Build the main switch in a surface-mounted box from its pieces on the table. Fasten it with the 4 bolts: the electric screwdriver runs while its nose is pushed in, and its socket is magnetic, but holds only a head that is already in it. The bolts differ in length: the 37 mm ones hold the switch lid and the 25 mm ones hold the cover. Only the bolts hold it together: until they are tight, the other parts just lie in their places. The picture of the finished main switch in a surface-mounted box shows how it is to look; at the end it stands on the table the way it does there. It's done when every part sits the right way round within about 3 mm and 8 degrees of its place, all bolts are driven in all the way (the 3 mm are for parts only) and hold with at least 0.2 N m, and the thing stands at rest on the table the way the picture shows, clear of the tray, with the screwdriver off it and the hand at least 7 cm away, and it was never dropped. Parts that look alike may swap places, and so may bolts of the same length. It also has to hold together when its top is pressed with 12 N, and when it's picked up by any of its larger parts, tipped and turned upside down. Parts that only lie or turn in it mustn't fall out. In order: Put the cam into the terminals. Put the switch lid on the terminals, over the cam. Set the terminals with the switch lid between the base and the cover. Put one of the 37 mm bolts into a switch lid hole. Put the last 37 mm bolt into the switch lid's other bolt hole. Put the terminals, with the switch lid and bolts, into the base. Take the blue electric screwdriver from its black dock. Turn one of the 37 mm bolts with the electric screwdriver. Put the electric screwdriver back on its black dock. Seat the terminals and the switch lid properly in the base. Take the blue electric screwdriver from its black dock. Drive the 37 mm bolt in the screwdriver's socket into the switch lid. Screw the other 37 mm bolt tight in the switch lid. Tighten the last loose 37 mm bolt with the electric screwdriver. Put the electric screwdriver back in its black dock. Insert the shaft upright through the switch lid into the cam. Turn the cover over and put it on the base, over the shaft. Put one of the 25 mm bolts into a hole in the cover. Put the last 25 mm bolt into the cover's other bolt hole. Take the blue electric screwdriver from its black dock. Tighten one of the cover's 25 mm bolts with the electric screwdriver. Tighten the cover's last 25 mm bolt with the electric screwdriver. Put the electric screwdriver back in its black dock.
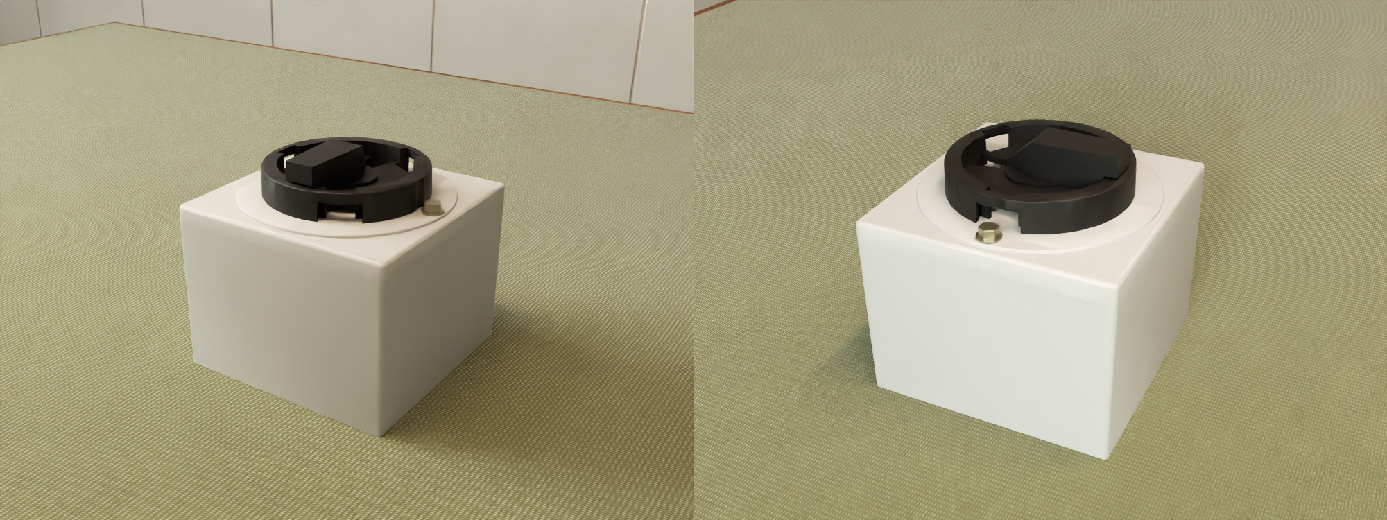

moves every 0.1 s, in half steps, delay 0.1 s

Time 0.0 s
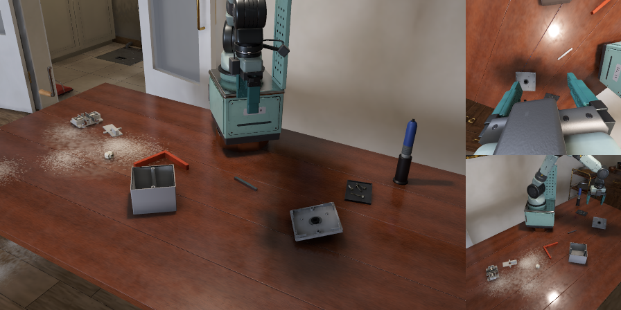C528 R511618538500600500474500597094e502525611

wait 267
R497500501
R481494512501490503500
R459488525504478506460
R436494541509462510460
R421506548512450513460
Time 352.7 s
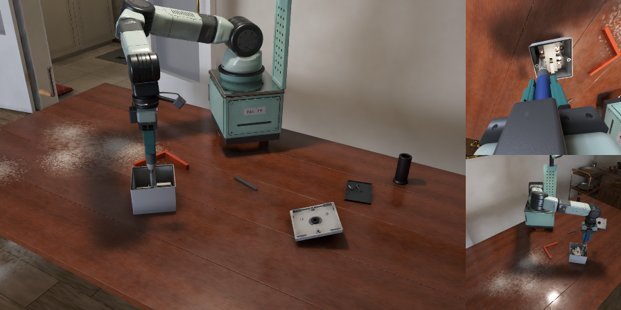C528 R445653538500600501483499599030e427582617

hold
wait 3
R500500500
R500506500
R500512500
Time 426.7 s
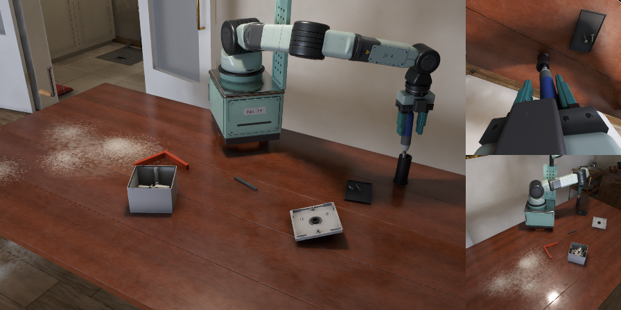C528 R636658580503600500400503492048e553587577

hold
hold
hold
hold
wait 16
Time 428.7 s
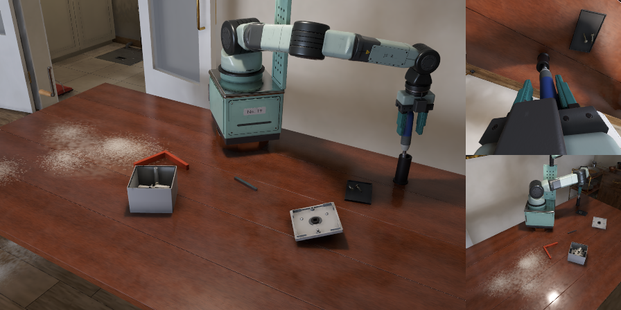C528 R636658580503600500400503492048e553587577

hold
hold
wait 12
R500500500500500500520
hold
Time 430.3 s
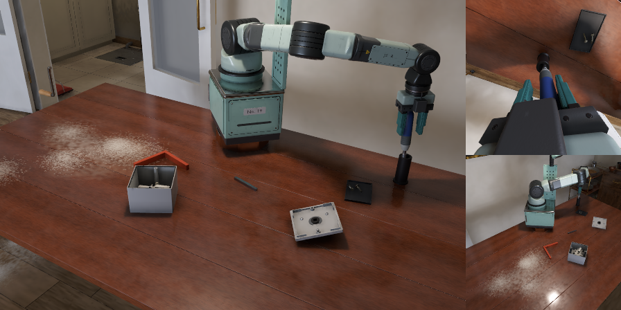C528 R636658580503600500400503492048e553587577

hold
hold
hold
hold
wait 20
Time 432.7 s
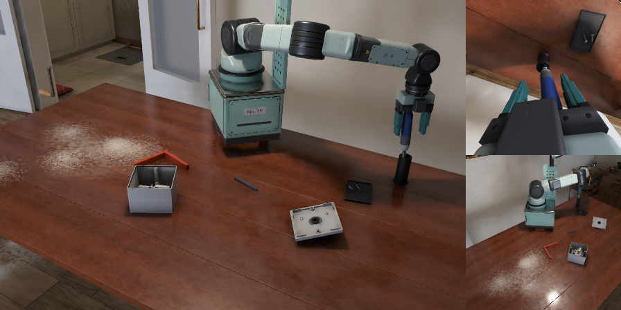C528 R636658580503600500400503492068e553587577

hold
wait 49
R500484500501500498500
R497458501499500496500
R494428498499500496500
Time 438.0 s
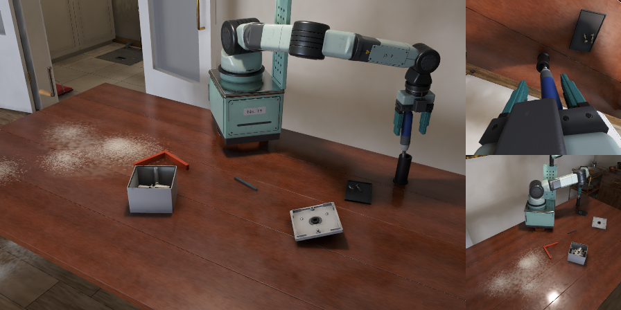C528 R635656580504600500400504492068e552584577

R494408498500500494500e478456501
R492410499
R484426498501502496477
R470448495501506498500
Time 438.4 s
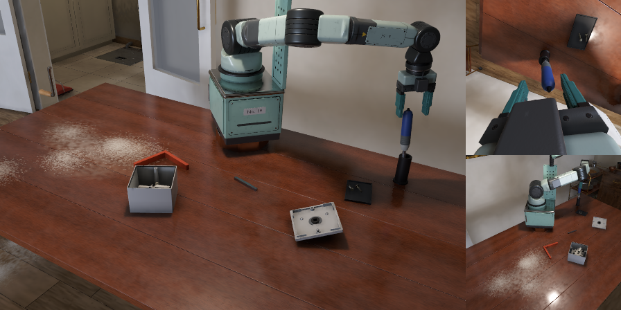C528 R634638579508600500401508492068e547575577

R450466492501510498500e450474486
R428480488502518501500
R406488483504528501500
R394496480504532501500e400472483
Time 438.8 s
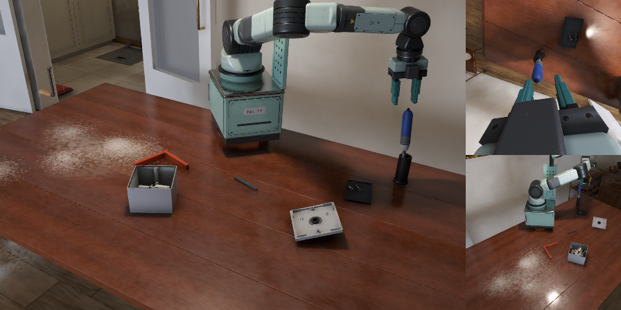C528 R622632578508600500400508502045e533568574

R392500482504532501500
R387504482503532503500e396480492
R389506483503530503500
R388508480503530503500e396484505
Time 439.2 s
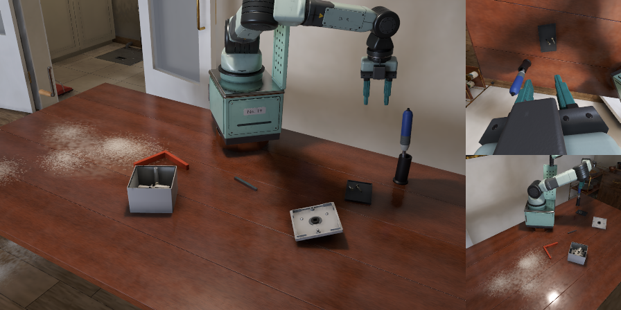C528 R599632574507600500403507525045e511564573

R392508480503528503500
R392510480503528503500e400488517
R394508482502526501500
R390510481502528501500e400492527
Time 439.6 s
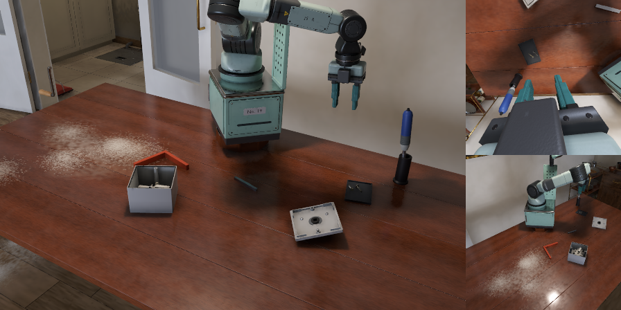C528 R576634570506600500411506544045e490560576

R392512482503526503500
R394514480503526503500e411498533
R394512480501526503500
R392512482501526503500e413502545
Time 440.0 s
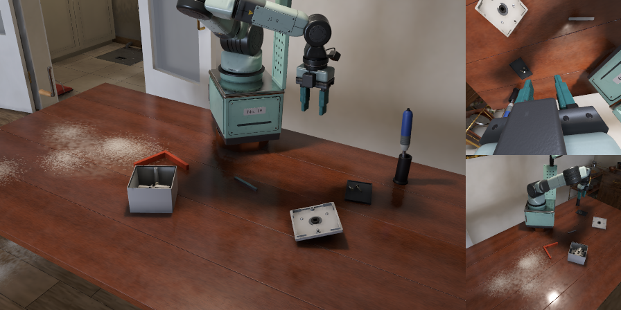C528 R554636566506600501421504561045e470559584

R392512482501526503500
R394516480502526501500e422508550
R392518480501526503500
R390518481501526503500e431510554
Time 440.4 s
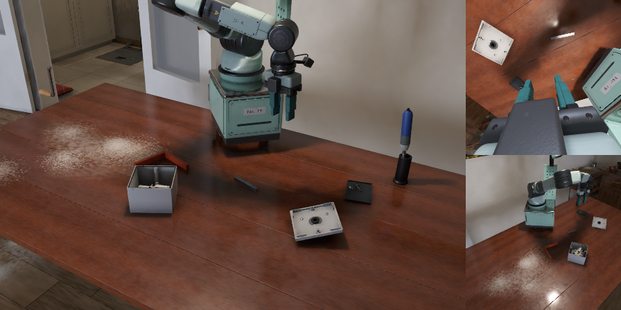C528 R531639562505600501434503575045e454560595

R394518482501526503500
R394520482501526503500e442514553
R394520482501526503500
R392522482501526503500e452516550
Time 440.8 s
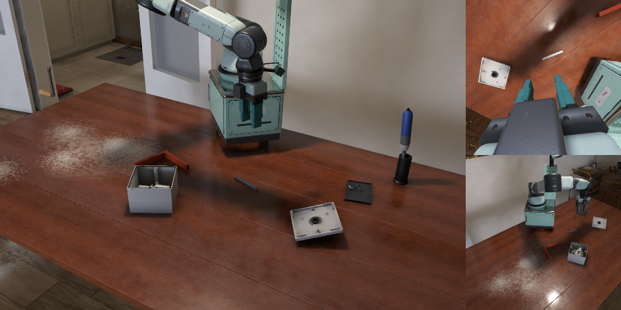C528 R509643559504600501449501586045e442563606

R394522480501526503500
R395524483501526503500e463516544
R394526482501528503500
R392528482501528503500e469522538
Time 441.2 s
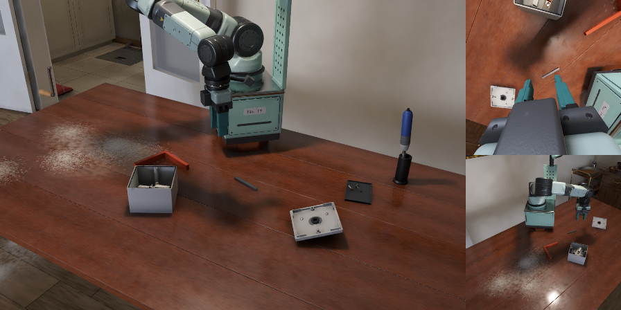C528 R487648555503600501466500594045e434566616

R392530480499528502500
R398534482499528502500e476526525
R398534482501530503500
R402538483501530503500e481530512
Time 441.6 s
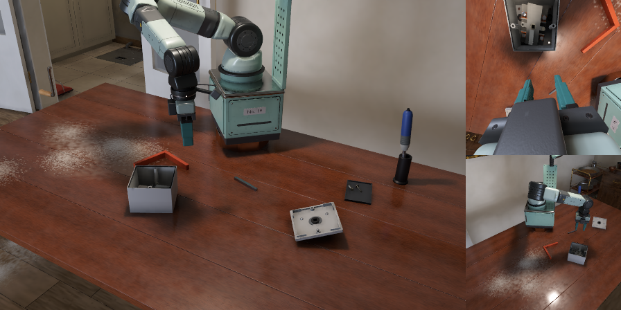C528 R464655551502600501487499599045e429571621

R402544481499530504500
R407556481499530504500e484542503
R416562484499528502500
R433564490499522502500
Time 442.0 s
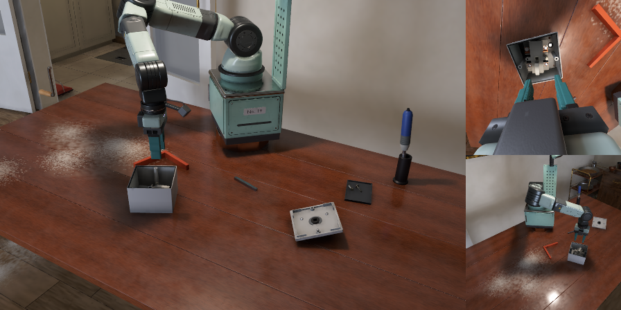C528 R444665548501600501508499600045e425580622

R451556493499514502500
R474534495499506502500
R488516498
R498502499
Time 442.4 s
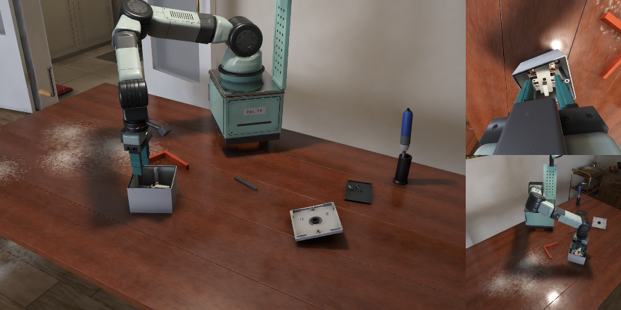C528 R435674547500600501518499598045e424585621

hold
hold
hold
hold
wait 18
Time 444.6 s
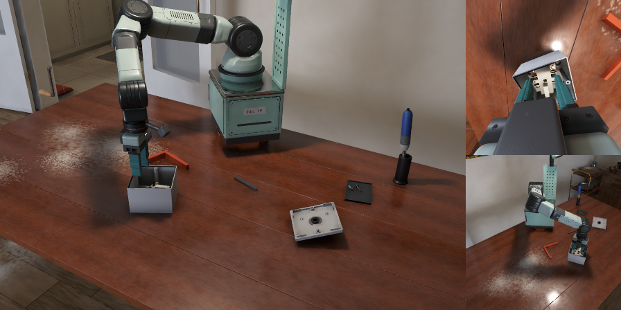C528 R435674547500600501517499598045e424584621

hold
hold
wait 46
R500502500
R500512500e496514501
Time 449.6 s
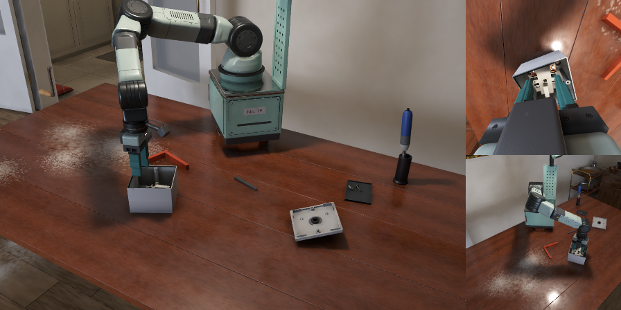C528 R435675547500600501517499598045e424584621

R501522498498498499500
R499532497
R498538499
R500542500
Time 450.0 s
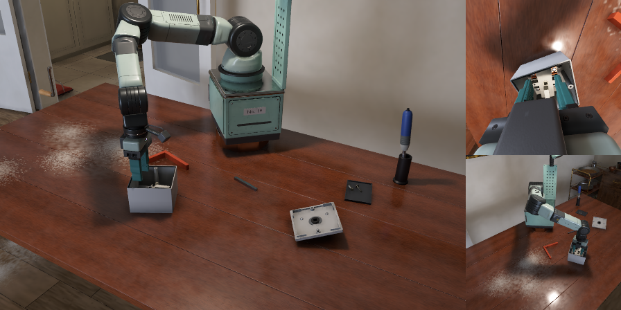C528 R435681547500600500516500599045e424589620

R500542500
R498542499e498530495
R500544500
R500540500
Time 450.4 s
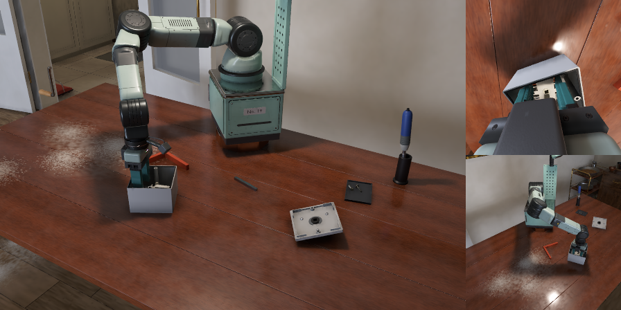C528 R435690546500600500516500599045e423595619

R500534500
R500518500
hold
hold
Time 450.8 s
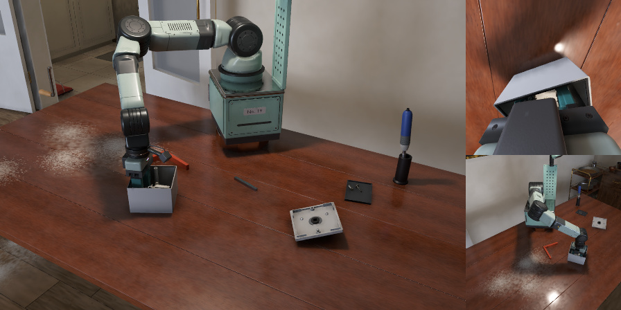C528 R435694547500600500516500599045e423597618

R500500500
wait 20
R500500500500500500460
R500500500500500500460
R500500500500500500460
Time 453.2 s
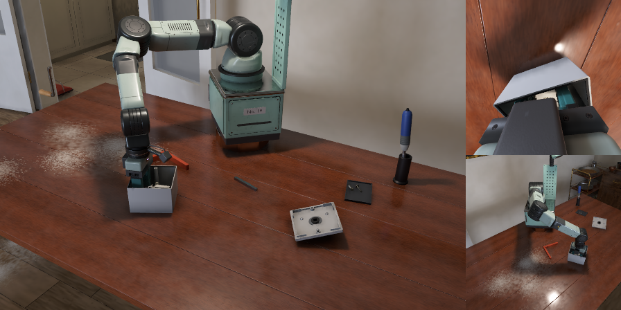C528 R435694547500600500516500599041e423597618

R500500500500500500490
R500500500500500500490
R500500500500500500490
hold
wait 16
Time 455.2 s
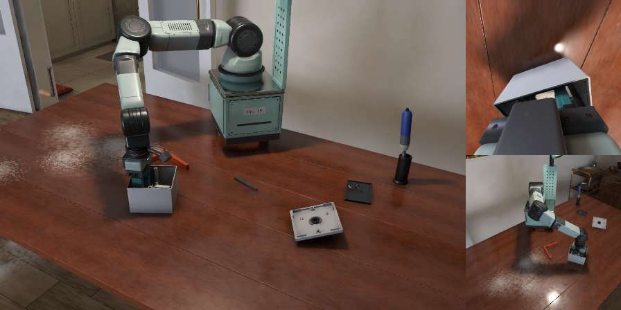C528 R435694547500600500516500599039e423597618

hold
hold
hold
hold
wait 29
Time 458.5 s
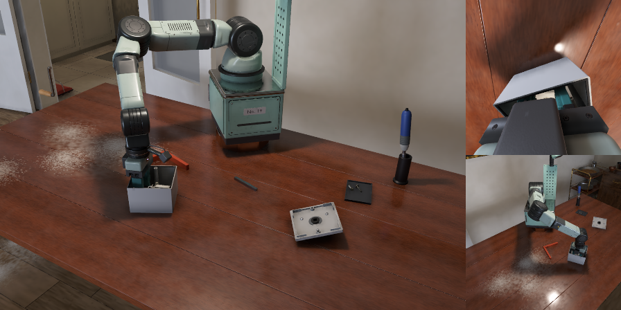C528 R435694547500600500516500599039e423597618

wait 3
R501500498500498500500
R501500498500496500500
R503496499500494500500
R503494499500492500500
R503488497
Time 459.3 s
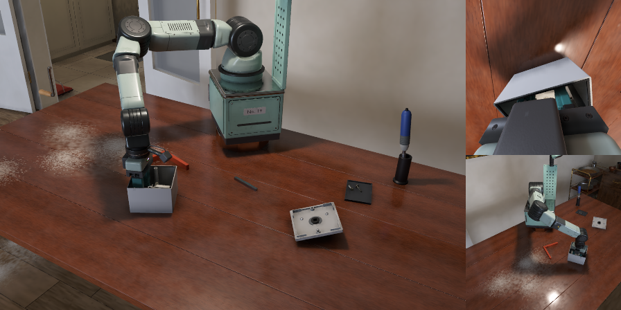C528 R435694546500600500513500599039e424597617

R501482496500496500500
R501480498498494499500
R498484499498492499500
R497492501498492499500e497502509
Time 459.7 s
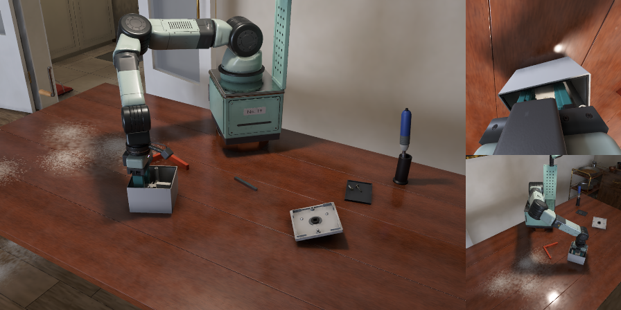C528 R436691546500600500509500600039e424595618

R499496502500490500500
R499500502500490500500
R497498501498490499500
R497500501498494499500
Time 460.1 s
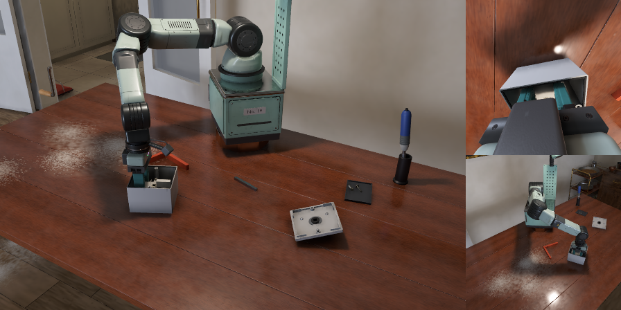C528 R435690546500600499502501600039e423595619

hold
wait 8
R500498500
hold
hold
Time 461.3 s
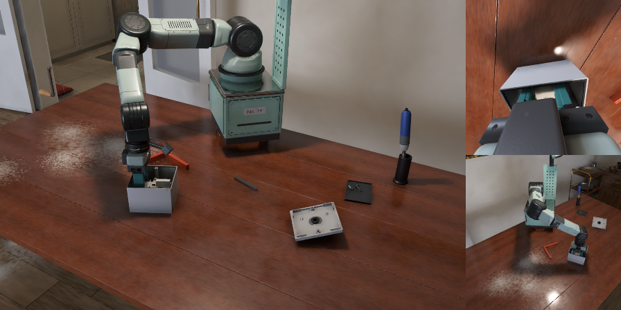C528 R435690546500600499500501600039e423595619

hold
hold
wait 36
R500500500
R499502502500502500500
